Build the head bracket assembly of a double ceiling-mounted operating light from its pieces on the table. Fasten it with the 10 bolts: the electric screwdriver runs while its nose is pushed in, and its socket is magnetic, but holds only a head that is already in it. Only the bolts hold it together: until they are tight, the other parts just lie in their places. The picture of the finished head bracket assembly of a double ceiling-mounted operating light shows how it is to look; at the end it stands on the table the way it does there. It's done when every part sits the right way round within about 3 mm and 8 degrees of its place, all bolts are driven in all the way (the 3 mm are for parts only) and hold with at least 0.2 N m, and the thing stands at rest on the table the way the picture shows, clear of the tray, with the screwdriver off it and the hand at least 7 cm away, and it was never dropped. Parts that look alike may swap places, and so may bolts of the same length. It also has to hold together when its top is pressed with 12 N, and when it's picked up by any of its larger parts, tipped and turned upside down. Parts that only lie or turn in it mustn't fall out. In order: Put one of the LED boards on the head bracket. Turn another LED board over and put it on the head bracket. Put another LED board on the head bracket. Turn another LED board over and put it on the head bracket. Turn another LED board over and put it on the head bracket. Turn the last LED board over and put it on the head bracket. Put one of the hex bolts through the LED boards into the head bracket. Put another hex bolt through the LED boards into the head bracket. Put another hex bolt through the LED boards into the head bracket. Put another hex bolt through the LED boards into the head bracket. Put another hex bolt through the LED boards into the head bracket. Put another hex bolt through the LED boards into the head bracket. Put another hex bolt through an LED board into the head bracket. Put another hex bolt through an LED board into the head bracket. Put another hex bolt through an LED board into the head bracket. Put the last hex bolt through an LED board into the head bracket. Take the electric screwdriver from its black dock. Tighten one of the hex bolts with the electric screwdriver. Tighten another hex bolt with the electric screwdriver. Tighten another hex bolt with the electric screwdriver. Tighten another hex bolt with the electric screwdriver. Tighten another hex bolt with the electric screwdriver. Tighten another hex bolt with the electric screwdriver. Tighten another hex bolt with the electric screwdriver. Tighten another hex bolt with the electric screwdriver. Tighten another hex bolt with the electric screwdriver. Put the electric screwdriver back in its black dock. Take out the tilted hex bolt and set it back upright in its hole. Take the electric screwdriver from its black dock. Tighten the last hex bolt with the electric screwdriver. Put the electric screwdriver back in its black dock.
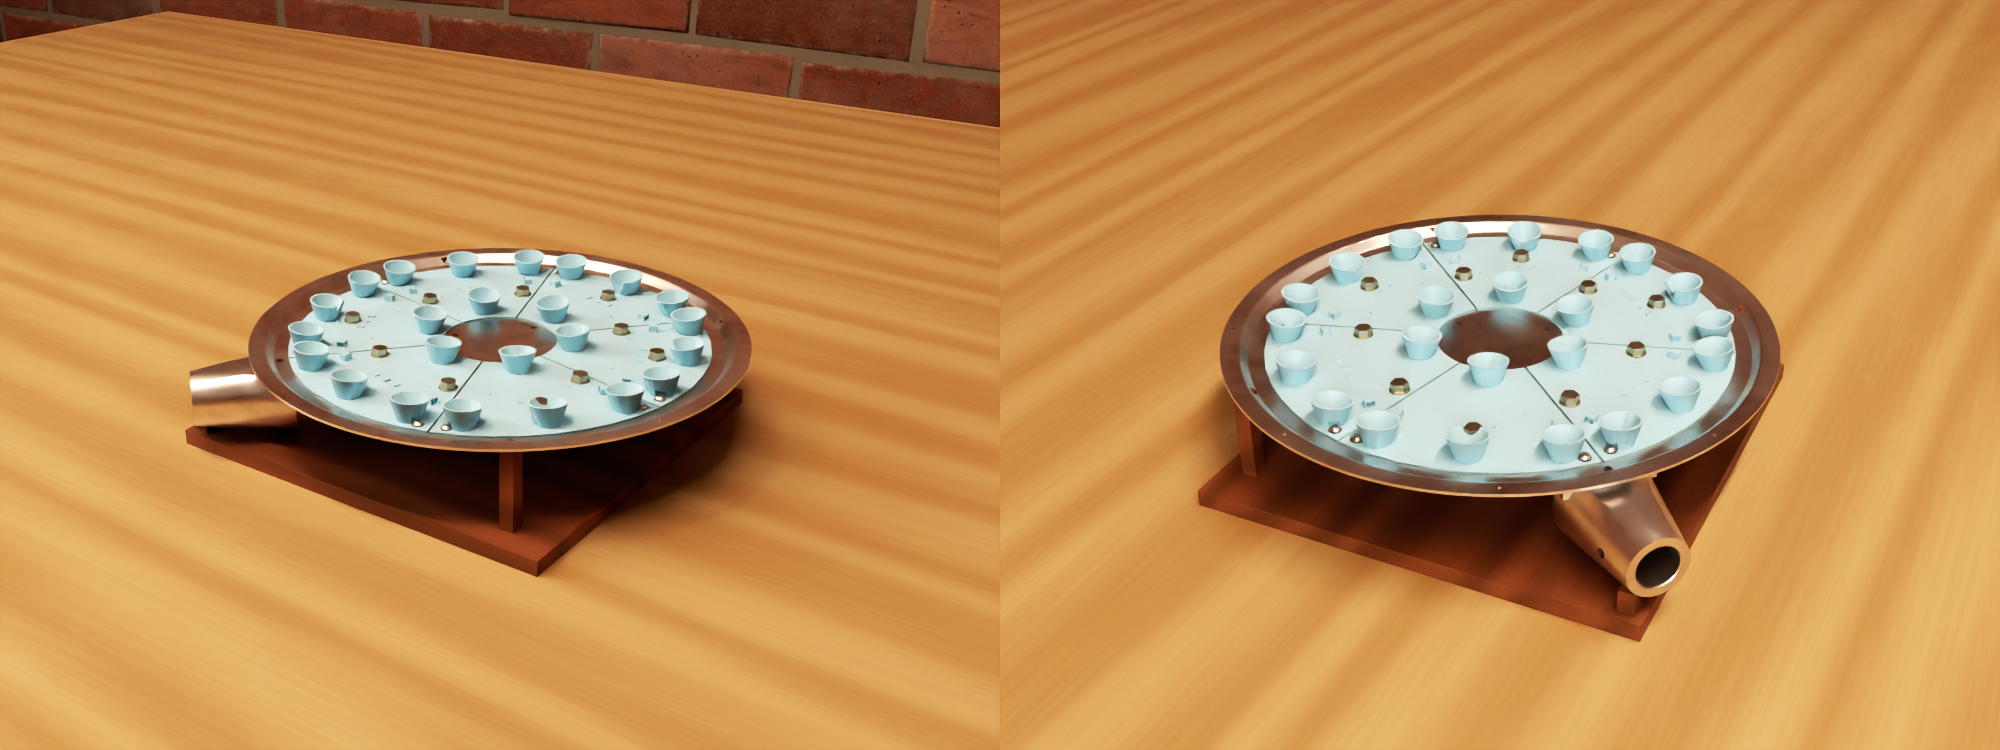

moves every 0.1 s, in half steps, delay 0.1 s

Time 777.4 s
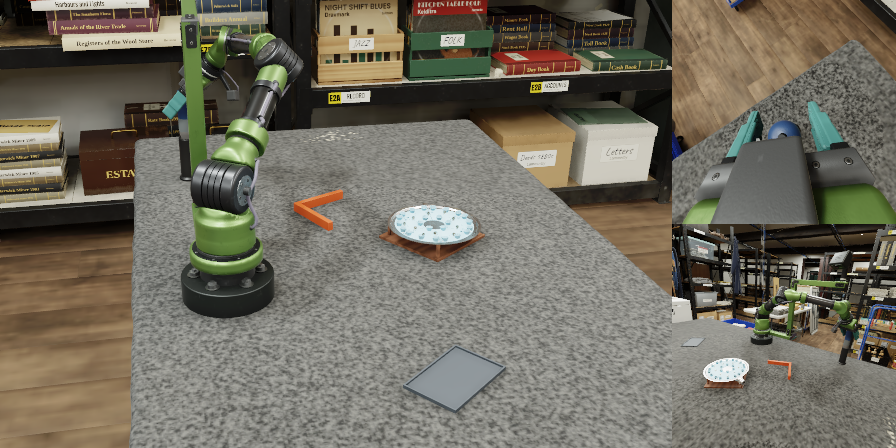C525 R404648726437576515522500597067e472599647

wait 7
R500500500501500502460
R500500500501500502460
R500500500500500500460
hold
R500500500500500500460
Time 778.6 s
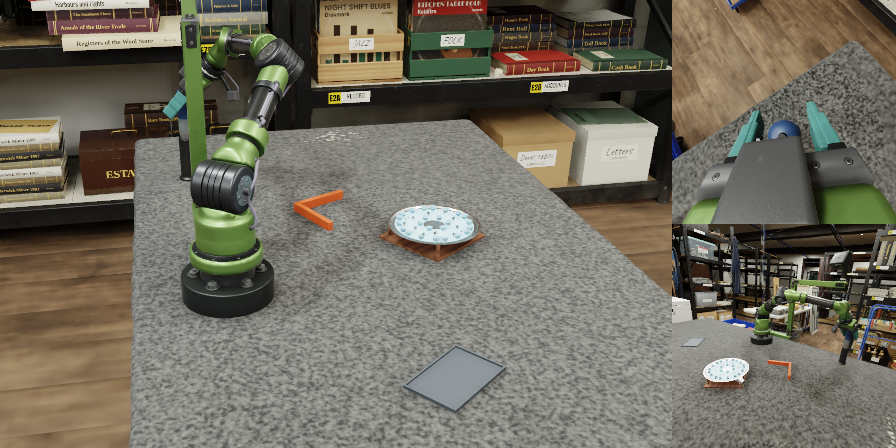C525 R404648726436575515522499597056e472599647

R500500500500500500460
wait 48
R500502500500500500514
R500502500500500500510
hold
hold
